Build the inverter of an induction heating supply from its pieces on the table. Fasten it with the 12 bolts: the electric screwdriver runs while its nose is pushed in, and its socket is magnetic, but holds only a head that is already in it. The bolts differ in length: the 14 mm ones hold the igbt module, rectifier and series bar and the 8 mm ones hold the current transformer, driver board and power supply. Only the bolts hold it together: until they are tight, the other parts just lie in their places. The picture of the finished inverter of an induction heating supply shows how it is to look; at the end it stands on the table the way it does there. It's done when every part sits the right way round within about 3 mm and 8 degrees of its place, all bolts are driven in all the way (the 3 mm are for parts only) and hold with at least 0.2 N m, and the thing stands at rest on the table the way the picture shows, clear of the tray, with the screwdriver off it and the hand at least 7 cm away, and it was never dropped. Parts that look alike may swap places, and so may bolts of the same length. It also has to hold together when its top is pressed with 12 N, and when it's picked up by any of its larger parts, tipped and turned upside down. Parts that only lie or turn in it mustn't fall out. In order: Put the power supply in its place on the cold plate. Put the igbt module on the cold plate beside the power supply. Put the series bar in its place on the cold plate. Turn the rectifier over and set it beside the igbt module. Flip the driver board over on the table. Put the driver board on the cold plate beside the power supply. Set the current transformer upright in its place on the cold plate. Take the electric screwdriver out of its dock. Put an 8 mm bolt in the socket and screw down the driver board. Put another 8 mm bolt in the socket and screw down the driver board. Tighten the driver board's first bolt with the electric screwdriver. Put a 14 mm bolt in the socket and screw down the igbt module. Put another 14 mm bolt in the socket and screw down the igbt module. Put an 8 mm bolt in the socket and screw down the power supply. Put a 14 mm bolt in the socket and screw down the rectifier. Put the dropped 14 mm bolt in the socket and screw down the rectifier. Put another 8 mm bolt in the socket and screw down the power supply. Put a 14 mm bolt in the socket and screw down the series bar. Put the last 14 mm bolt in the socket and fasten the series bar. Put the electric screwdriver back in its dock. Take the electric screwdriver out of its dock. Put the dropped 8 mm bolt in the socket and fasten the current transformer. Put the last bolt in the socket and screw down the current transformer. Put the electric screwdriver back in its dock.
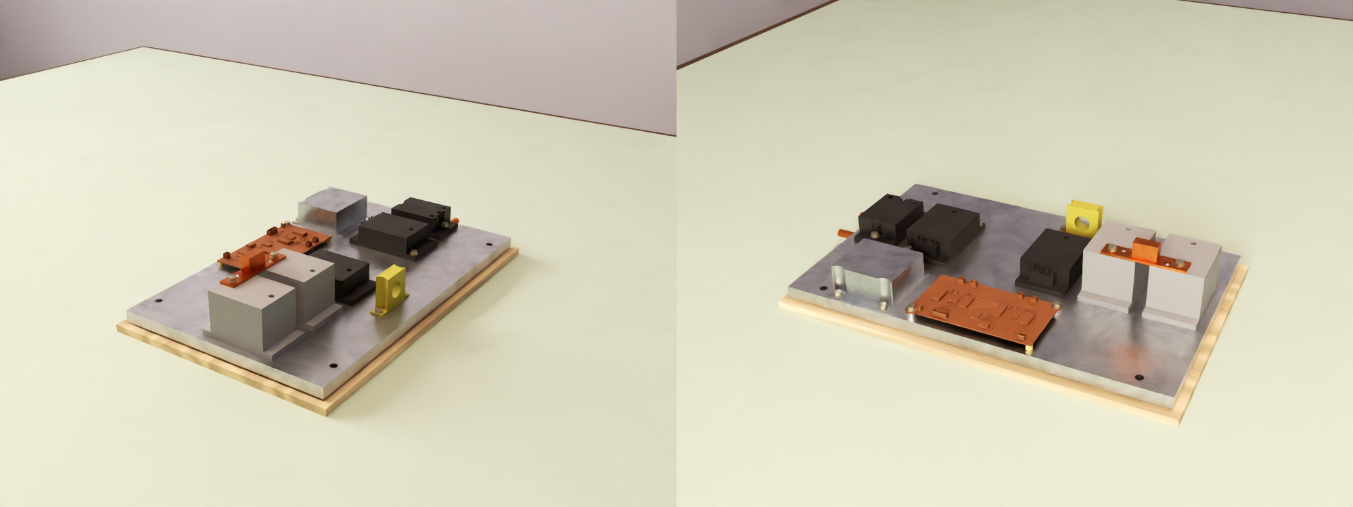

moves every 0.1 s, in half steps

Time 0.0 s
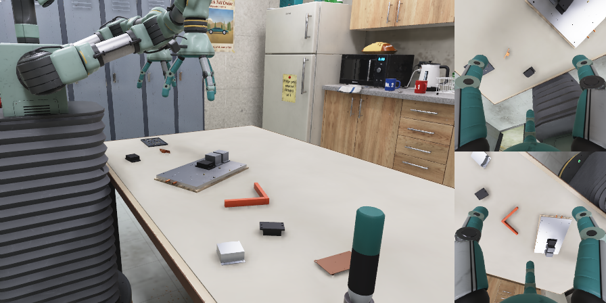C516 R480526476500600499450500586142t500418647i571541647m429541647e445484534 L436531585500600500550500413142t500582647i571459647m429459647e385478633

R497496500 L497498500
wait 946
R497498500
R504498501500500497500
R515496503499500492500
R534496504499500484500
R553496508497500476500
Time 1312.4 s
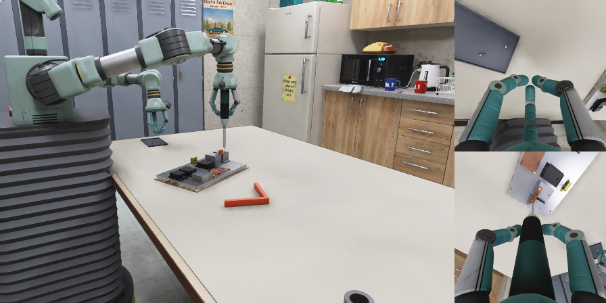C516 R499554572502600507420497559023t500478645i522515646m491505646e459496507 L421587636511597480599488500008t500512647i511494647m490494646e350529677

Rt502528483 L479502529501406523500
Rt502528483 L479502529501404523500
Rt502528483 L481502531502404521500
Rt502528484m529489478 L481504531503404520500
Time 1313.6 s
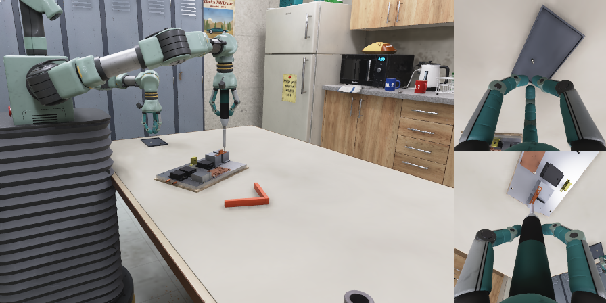C516 R499554572502600507420497559023t500478645i522515646m491505646e459496507 L412590651502600497502503600008t500512647i511494647m489494646e345533678

Rt502528483 L489528516507450505500
Rt502528483 L493532510503466502500
Rt502528483 L497528505502480501500
Rt502528483 L499524502
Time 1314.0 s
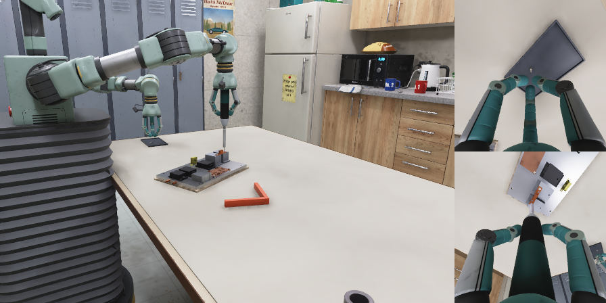C516 R499554572502600507420497559023t500478645i522515646m491505646e459496507 L411595653500600499479501598008t500512647i511494647m489494646e344537678

Rt502528483 L498516499
Rt502528483
Rt502528483
Rt502528483
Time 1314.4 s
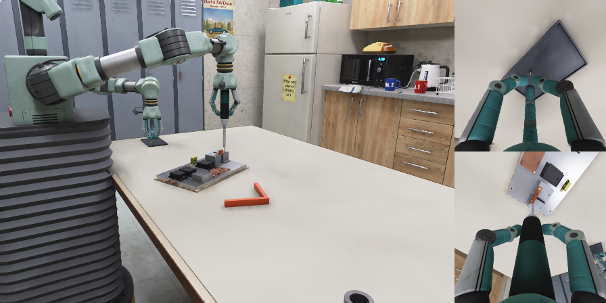C516 R499554572502600507420497559023t500478645i522515646m491505646e459496507 L411598653500600500477500597008t500512647i511494647m489494646e344538678

Rt502528483
Rt502528483
Rt502528483
Rt502528483
Rt502528484
Rt502528484
Rt502528484
Rt502528484
Rt502528484m528489479
Rt502528484
Rt502528483
Rt502528483i464473468
Rt502528484
Rt502528484m528490479
Rt502528484i464473469
Rt502528483
Rt502528483
Rt502528484
Rt502528484
Rt502528483
Rt502528483
Rt502528483
Rt502528483
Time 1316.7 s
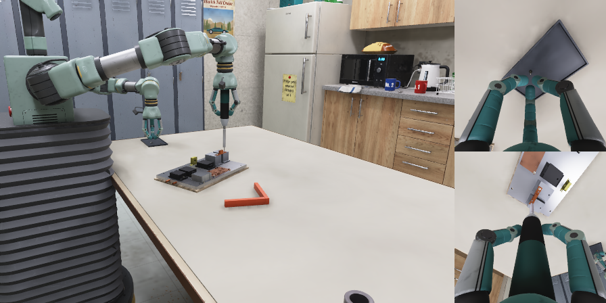C516 R499554572502600507420497559023t500478645i522515646m491505646e459496507 L411598653500600500477500597008t500512647i511494647m489494646e344538678

Rt502528483
Rt502528483
Rt502528483i465473469
Rt502528483
Rt502528483
Rt502528483
Rt502528484
Rt502528484
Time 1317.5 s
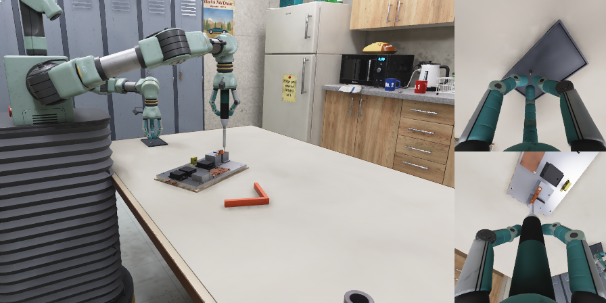C516 R499554572502600507420497559023t500478645i522515646m491505646e459496507 L411598653500600500477500597008t500512647i511494647m489494646e344538678

Rt502528484
Rt502528484
Rt502528484
Rt502528484
Rt502528484
Rt502528484
Rt502528484
Rt502528484
Rt502528484
Rt502528484
Rt502528484
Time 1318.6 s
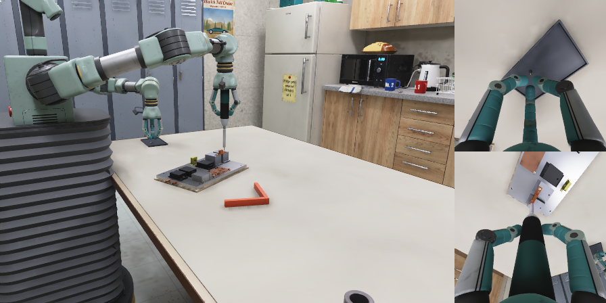C516 R499554572502600507420497559023t500478645i522515646m491505646e459496507 L411598653500600500477500597008t500512647i511494647m489494646e344538678

Rt502528484i465472469
Rt502528484
Rt502528484
Rt502528483
Rt502528483
Rt502528484
Rt502528484m528491480
Rt502528484
Rt502528484i465473470
Rt502528484
Rt502528484
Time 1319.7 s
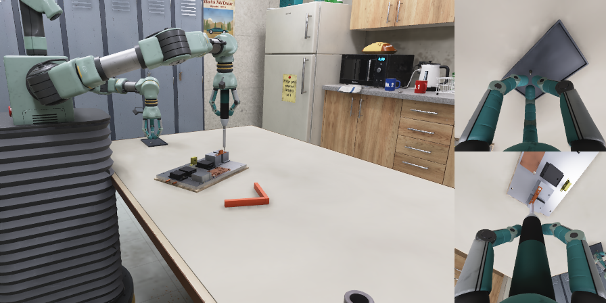C516 R499554572502600507420497559023t500478645i523515646m491505646e459496507 L411598653500600500477500597008t500512647i511494647m489494646e344538678

Rt502528483i465472469
Rt502528483
Rt502528484
Rt502528484i465473470
Rt502528484 L498500499
R498498499t502528484 L498504499500502500500
Rt502528483i465472469 L498510499
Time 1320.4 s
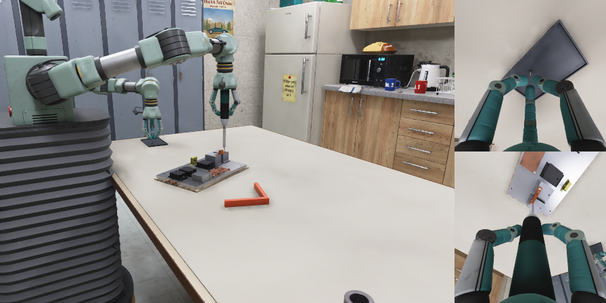C516 R499554572502600507420497559023t500478645i523515646m491505646e459496507 L411598653500600500477500597008t500512647i511494647m489494646e344538678

R498500499t502528483 L498518499503504500500
R498500499t502528484 L498522499
R498502499t502528484 L497524498
Rt502528484 L498518499500502500500
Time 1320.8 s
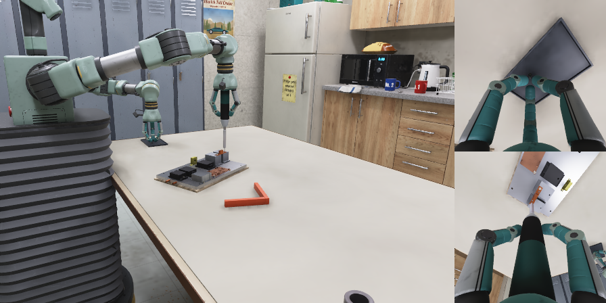C516 R499555572502600507420497559023t500478645i523515646m491505646e459497508 L410602653500600501479499598008t500512647i511494647m489494646e345540678

R497500498t502528484 L498512499
R497500498t502528484
R498502496t502528484
Rt502528484
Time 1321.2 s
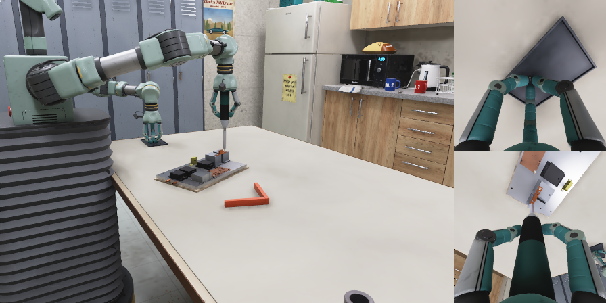C516 R499555572502600507420498559023t500478645i523515646m491505646e460497508 L410603653500600500480500598008t500512647i511494647m489494646e344541677

Rt502528484
Rt502528484
Rt502528484
Rt502528484 Li499500500
Rt502528484
Rt502528484
Rt502528484
Rt502528484 Li500499500
Rt502528484
Rt502528484
Rt502528484 Li501500500
Rt502528484
Rt502528484
Rt502528484
Rt502528484
Rt502528484
Rt502528484 Lt500501500
Rt502528484
Rt502528484
Rt502528484
Rt502528484
Rt502528484
Rt502528484
Rt502528484 Lm500500501
Rt502528484 Li500500501
Rt502528484
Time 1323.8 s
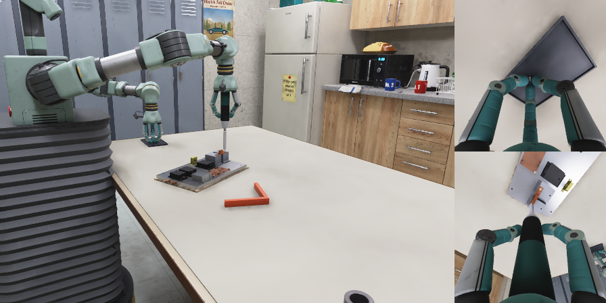C516 R500556572502600507420497559023t500478645i523515646m491505646e460498508 L411603653500600500480500598008t500512646i511494646m490494646e345541677

Rt502528484 Lm500499501
Rt502528484 Lt500495500i496502500m504502500
R496496499t502528484 Li495502500m505502500
Rt502528484 Lt500495500i495503500m505503500
Rt502528484 Lt500495500i496502500m504502500
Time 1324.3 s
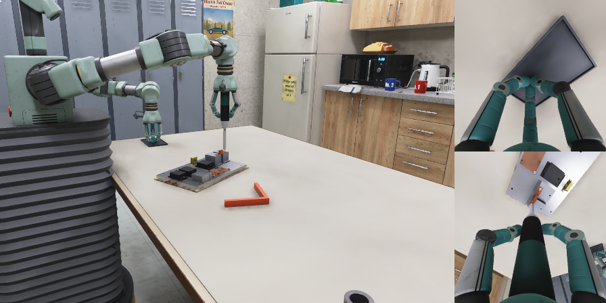C516 R499556572502600507420497559023t500478645i523515646m491505646e460498508 L411603653500600500480500598001t500509647i507496647m493496647e345541677

Rt502528484 Lt500496498i494503497m506503497
Rt502528484 Lt500488493i485508490m515509490
R498498499t502528484 Lt500481488i476514482m524514482
R497498498t502528484 Lt500478486i472516478m528516478
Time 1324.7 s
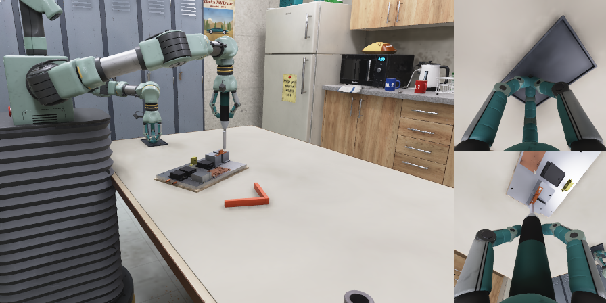C516 R499556572502600507420497559023t500478645i523515646m491505646e460498508 L411603653500600500480500598000t500506646i505497647m495497647e345541677

R497500498t502528484
Rt502528484
R498500499t502528484 Li474513479
Rt502528484 L497496498
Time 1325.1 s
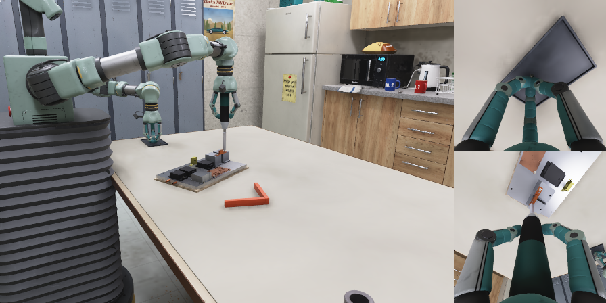C516 R499557572502600507420497559023t500478645i523515646m491505646e460498507 L411603653500600500480500598000t500506646i505499646m495497647e345541677

Rt502528484 L497490498
Rt502528484 L498480499
Rt502528484 L498470499
Rt502528484 L498468499
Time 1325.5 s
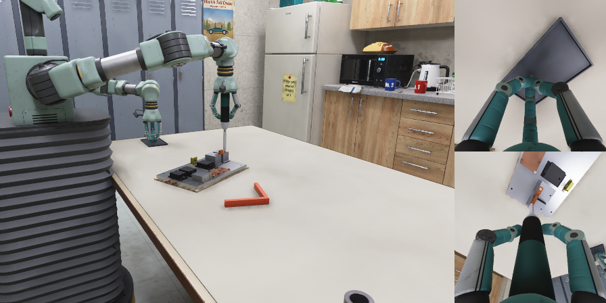C516 R500557572502600507420497559023t500478645i523515646m491505646e460498508 L411601653500600500480500598000t500506646i505499646m495497647e345540678

Rt502528484 L498474499
Rt502528484 L498482499
Rt502528484
Rt502528484
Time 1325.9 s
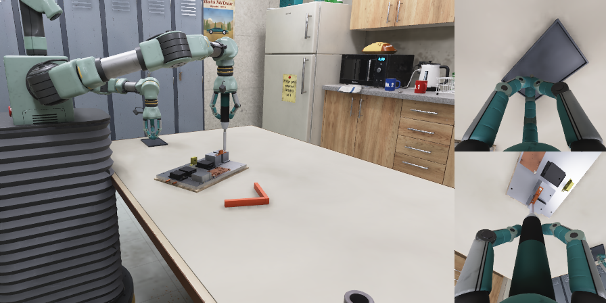C516 R500557572502600507420497559023t500478645i523515646m491505646e460498508 L411598653500600500480500598000t500506646i505499646m495497647e345538678

Rt502528484
Rt502528484
Rt502528484
Rt502528484
Rt502528484
Rt502528484
Rt502528484
Rt502528484
Rt502528484
Rt502528484
Rt502528484
Rt502528484
Rt502528484
Rt502528484
Rt502528484
Rt502528484
Rt502528484
Rt502528484
Rt502528484
Rt502528484
Rt502528484
Rt502528484
Rt502528484
Rt502528484
Rt502528484
Rt502528484
Rt502528484
Rt502528484
Rt502528484
Rt502528484
Rt502528484
Rt502528484
Rt502528484
Rt502528484
Rt502528484
Rt502528484
Rt502528484
Rt502528484
Rt502528484
Rt502528484
Rt502528484
Rt502528484
Rt502528484
Rt502528484
Rt502528484
Rt502528484
R495494497t502528484
R495496497t502528484
Rt502528484
R497500498t502528484
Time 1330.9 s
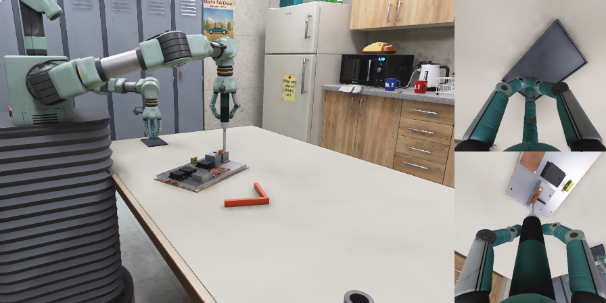C516 R499557572502600507420497559023t500478645i523515646m491505646e460498507 L411598653500600500480500598000t500506646i505499646m495497647e345538678

Rt502528484i466472469
Rt502528484
Rt502528484 L498498499
Rt502528484
Rt502528484
Rt502528484
Rt502528484
Rt502528484
Rt502528484
Rt502528484
Rt502528484
Rt502528484
Rt502528484
Rt502528484
Rt502528484
Rt502528484
Rt502528484
Rt502528484
Rt502528484
Rt502528484
Rt502528484
Rt502528484
Rt502528484
Rt502528484
Rt502528484
Rt502528484
Rt502528484
Rt502528484
Rt502528484
Rt502528484m527491480
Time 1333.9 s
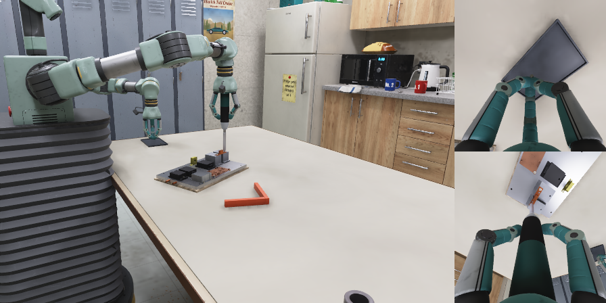C516 R499557572502600507420498559023t500478645i523515646m491505646e460498507 L411598653500600500480500598000t500506646i505499646m495497647e345538678

Rt502528484
R498492499t502528484
Rt502528484
Rt502528484
R497492498t502528484
R497494498t502528484
R497496498t502528484
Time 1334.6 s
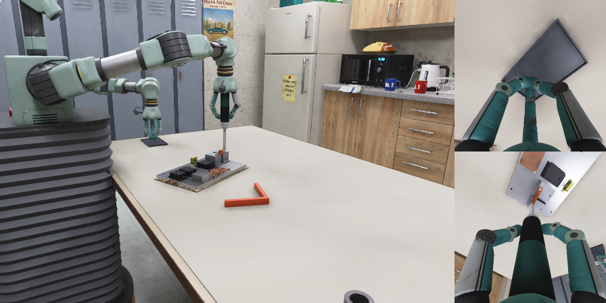C516 R499557572502600507420497559023t500478645i523515646m491505646e460498507 L411598653500600500480500598000t500506646i505499646m495497647e345538678

R497498498t502528484
Rt502528484
R497500498t502528484
Rt502528484
Rt502528484
Rt502528484
Rt502528484
Rt502528484
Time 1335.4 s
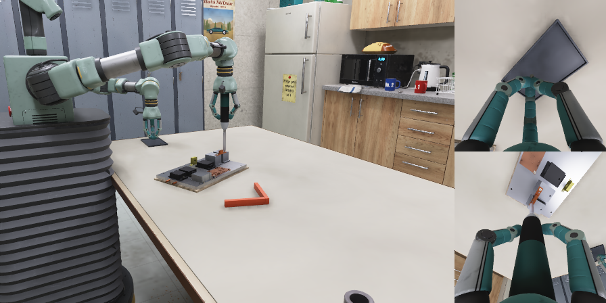C516 R499557572502600507420498559023t500478645i523515646m491505646e460498507 L411598653500600500480500598000t500506646i505499646m495497647e345538678

Rt502528484
Rt502528484
Rt502528484
Rt502528484
Rt502528484
Rt502528484
Rt502528484
Rt502528484
Rt502528484
Rt502528484
Rt502528484
Rt502528484
Rt502528484
Rt502528484
Rt502528484
Rt502528484
Rt502528484
Rt502528484
Rt502528484
Rt502528484
Rt502528484
Rt502528484
Rt502528484
Rt502528484
R498500499t502528484
R498502499t502528484
R498504499t502528484
Rt502528484
R497504498t502528484
R497506498t502528484
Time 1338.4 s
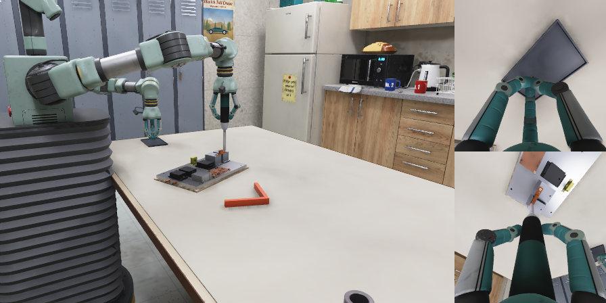C516 R499558572502600507420498559023t500478645i523514646m491505646e460499508 L410598653500600500480500598000t500506646i505499646m495497647e345538678

Rt502528484
R498506499t502528484
R498506499t502528484
Rt502528484
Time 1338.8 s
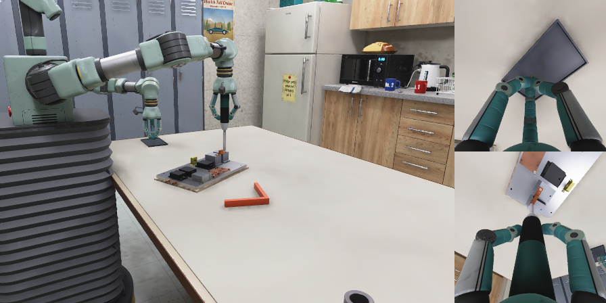C516 R499558572503600507419498559023t500478645i523514646m492505646e460499508 L410598653500600500480500598000t500506646i505499646m495497647e345538678

Rt502528484
Rt502528484
Rt502528484
R498504496t502528484
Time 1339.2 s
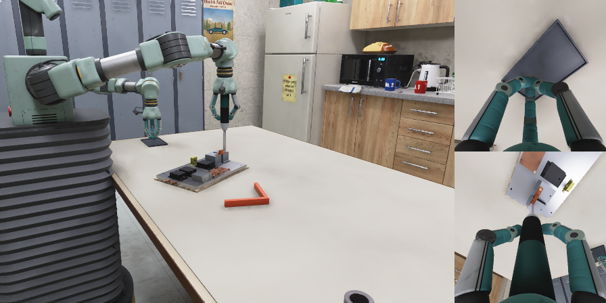C516 R499558572503600507420498559023t500478645i523514646m492505646e460499508 L410598653500600500480500598000t500506646i505499646m495497647e345538678

Rt502528484i465472469
Rt502528484
Rt502528484
Rt502528484
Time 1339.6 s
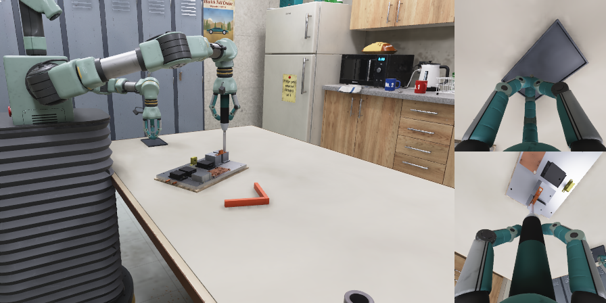C516 R499558572503600507419498559023t500478645i523514646m491505646e460499507 L410598653500600500480500598000t500506646i505499646m495497647e345538678

Rt502528484
Rt502528484
Rt502528484
R497510498t502528484m527491481
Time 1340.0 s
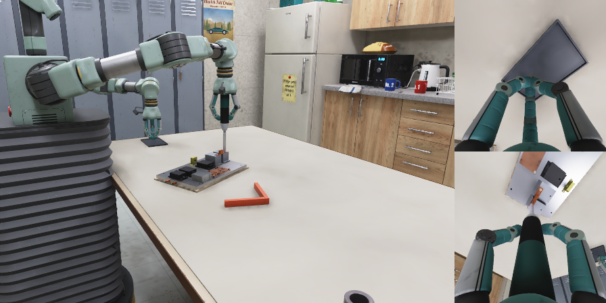C516 R499558572503600507419498559023t500478645i523514646m491505646e460499507 L410598653500600500480500598000t500506646i505499646m495497647e345538678

R497528498t502528484
R497544498t502528484
R497554498t502528484 L498498499
R500562497t500529483i464478474m533481467
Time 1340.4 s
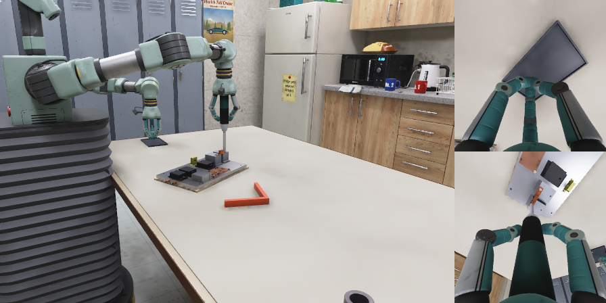C516 R499559572504600508420498559023t500478645i523514646m492505646e460500507 L410598653500600500480500598000t500506646i505499646m495497647e345538678

R501562498
R502562497 L506500499500500500500
hold
R503562495
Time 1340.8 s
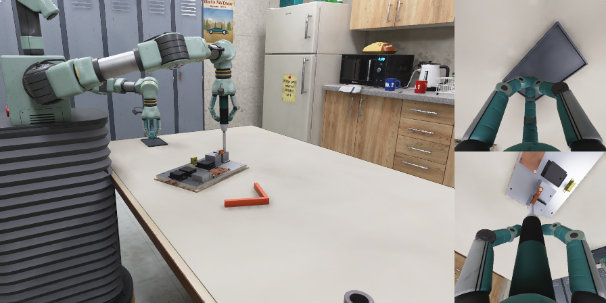C516 R499560572504600507420499559022t500478645i522515646m492504645e460500509 L410598653500600500480500598000t500506646i505499646m495497647e345538678

R502562494
hold
hold
R502562494
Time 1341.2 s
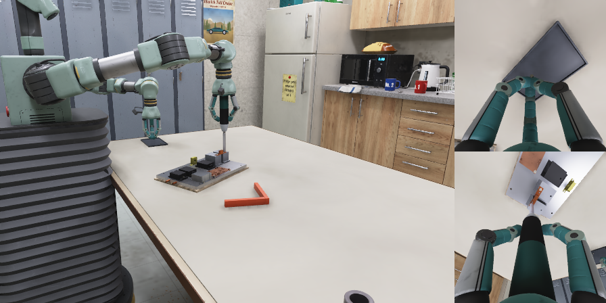C516 R499560573504600507420499559022t500478645i522515646m492503645e460500509 L410598653500600500480500598000t500506646i505499646m495497647e345538678

hold
hold
R502562494
hold
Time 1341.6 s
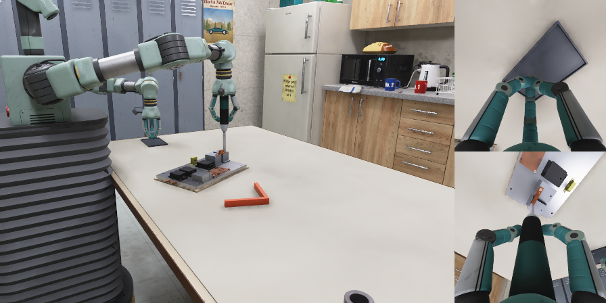C516 R499560573504600507420499559022t500478645i522515645m492503645e460500509 L410598653500600500480500598000t500506646i505499646m495497647e345538678

R500562493
hold
R500562493
hold
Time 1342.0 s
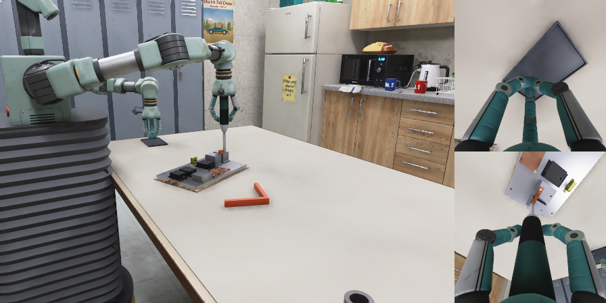C516 R499560573504600507420499559022t500478645i521516645m492503645e460501509 L410598653500600500480500598000t500506646i505499646m495497647e345538678

hold
hold
R500564493
hold
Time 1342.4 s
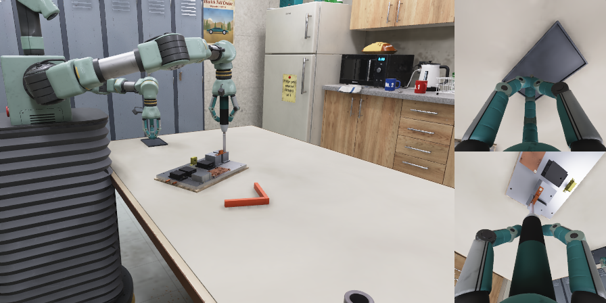C516 R499560573504600507419499559022t500478645i521516645m492503645e460501509 L410598653500600500480500598000t500506646i505499646m495497647e345538678

hold
hold
hold
hold
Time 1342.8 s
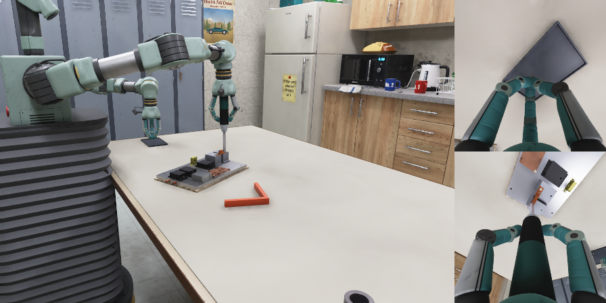C516 R499560573504600507419499559022t500478645i521516645m492503645e460501509 L410598653500600500480500598000t500506646i505499646m495497647e345538678

hold
hold
hold
hold
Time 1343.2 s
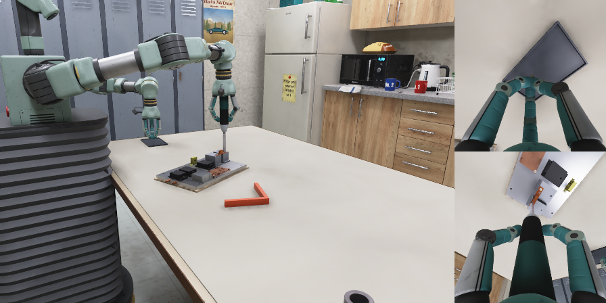C516 R499560573504600507419499559022t500478645i521516645m492503645e460501509 L410598653500600500480500598000t500506646i505499646m495497647e345538678

hold
hold
hold
R502558494 L503498500
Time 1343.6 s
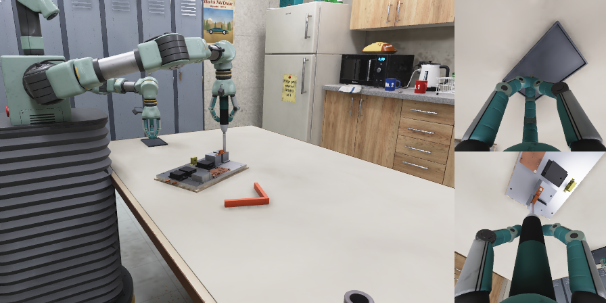C516 R499560573504600507419499559022t500478645i521516645m492503645e460501509 L410598653500600500480500598000t500506646i505499646m495497647e345538678

R502548494 L504492498
R502530494 L505484496500504500500
R500504493 L506476492498514499500
R500478493 L506470487497526498500
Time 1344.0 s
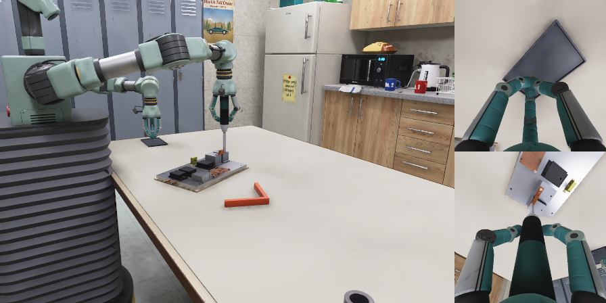C516 R499560573503600506419499559022t500478645i521516645m492503645e460500509 L411596653500600500482500598000t500506646i505499646m495497647e345537678

R499452492 L508466481495542497500
R497432493 L511466474495558494500
R493428495 L514472466492574490500
R492438497 L518478461492586487500
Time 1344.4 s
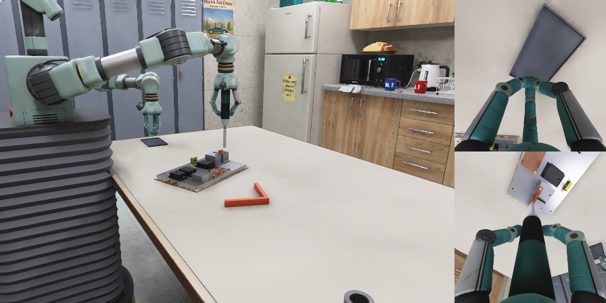C516 R500554572502600507420498559022t500479645i521516645m492503645e459496508 L413592650502600497504503600000t500506646i505499646m495497647e346534678

R496462499 L520486461490594486500
L523488460491596484500
L523490460493598483500
L523490460494596481500
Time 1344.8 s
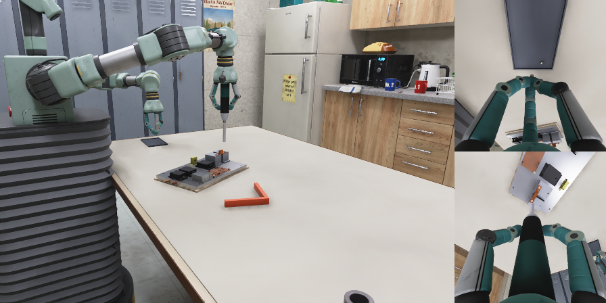C516 R499549572502600507420497559022t500479645i521516645m492503645e458494509 L417590643507599489558505581000t500506646i505499646m495497647e348533678

L522488459495596479500
L522488459494596477500
L522486459497596473500
L523488460498596472500
